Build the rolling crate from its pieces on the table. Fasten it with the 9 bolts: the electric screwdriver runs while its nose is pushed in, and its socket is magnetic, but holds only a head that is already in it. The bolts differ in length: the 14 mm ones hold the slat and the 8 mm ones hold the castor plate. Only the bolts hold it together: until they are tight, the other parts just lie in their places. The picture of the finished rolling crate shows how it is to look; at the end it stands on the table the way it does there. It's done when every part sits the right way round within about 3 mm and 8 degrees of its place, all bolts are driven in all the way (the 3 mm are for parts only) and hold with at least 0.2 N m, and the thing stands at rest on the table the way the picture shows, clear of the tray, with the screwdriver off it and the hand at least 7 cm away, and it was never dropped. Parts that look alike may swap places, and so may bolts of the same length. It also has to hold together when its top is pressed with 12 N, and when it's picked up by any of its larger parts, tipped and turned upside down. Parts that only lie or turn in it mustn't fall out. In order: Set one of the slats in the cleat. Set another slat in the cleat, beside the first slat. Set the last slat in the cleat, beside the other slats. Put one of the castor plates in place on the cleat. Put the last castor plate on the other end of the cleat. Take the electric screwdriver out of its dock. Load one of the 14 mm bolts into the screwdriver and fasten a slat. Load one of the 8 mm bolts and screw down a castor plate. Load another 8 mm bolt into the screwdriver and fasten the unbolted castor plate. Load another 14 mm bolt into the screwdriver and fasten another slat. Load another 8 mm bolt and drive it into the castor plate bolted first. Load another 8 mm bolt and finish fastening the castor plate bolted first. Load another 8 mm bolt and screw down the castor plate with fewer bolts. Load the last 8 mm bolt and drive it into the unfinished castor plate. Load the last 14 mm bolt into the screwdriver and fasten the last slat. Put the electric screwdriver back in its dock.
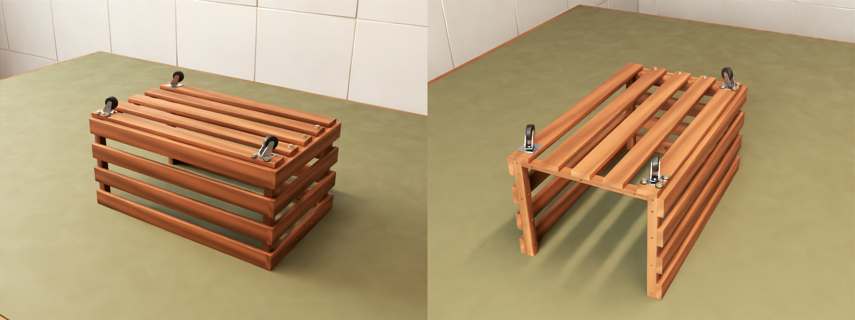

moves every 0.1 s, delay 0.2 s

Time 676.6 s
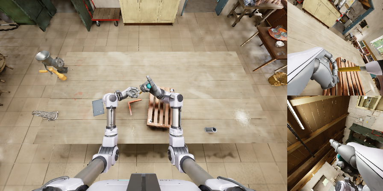C569 R495617302416464459471467590000t569594580i521532568m505529561r490528558l473539571e548651219 L493667316595526482493463407000t515460608i521449610m505457568r488459560l473461555e453651219 E500569

L500500500
L499502500
L499503501
L499504501
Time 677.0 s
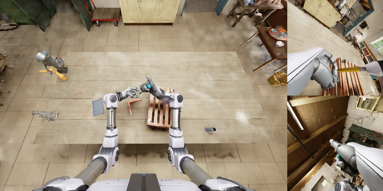C569 R495617302416464460471467590000t569594580i521532568m505529561r490528558l473539571e547651219 L493667316595526483493463407000t515460608i521449610m505457568r488459560l473461555e454651219 E500569

R500499501 L498505501
L497507500
L498506500
hold
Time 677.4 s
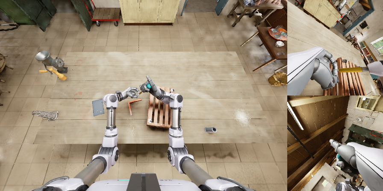C569 R495617303416463460471467590000t569594580i521532568m505529561r490528558l473539571e547651219 L493669316595526483493463407000t516460608i521449610m505457568r488459560l473461555e453651219 E500569

L500501501
hold
hold
hold
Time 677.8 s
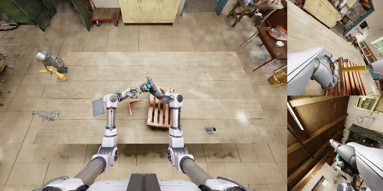C569 R495617303416463460471467590000t569594580i521532568m505529561r490528558l473539571e547651219 L492671316595526483493463407000t516460608i521449610m505457568r488459560l473461555e452651219 E500569

hold
L500500500
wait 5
L500500500
hold
hold
hold
hold
L500499500
L502496500498499500500
L503493500497499500500
L503493500498499500500
L502495500
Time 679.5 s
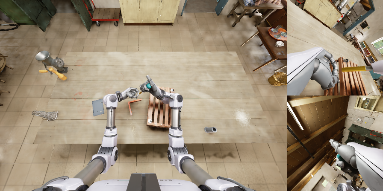C569 R495617303416463460471467590000t569594580i521532568m505529561r490528558l473539571e547651219 L492670316595526483494462408000t516460608i521449610m505457568r488459560l473461555e453651219 E500569

hold
L501498500
hold
R500500500501499500500 L500498500500501500500
